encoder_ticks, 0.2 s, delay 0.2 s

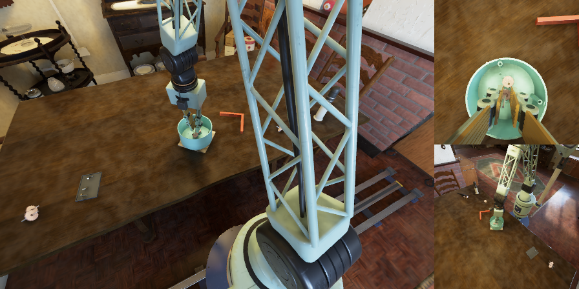R joints -7 26 131 -14 19 -117, 602 46 84, 7 -7 -99, -68 -74 0, 16. Torso joints 7. Base. Camera 48 180 670, 56 -25 -79, -41 -91 0
1965,2347,3542,1889,2261,715,16,7,0,0,2048

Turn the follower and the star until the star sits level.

1903,2337,3594,1566,2222,1087,15,7,0,0,2048
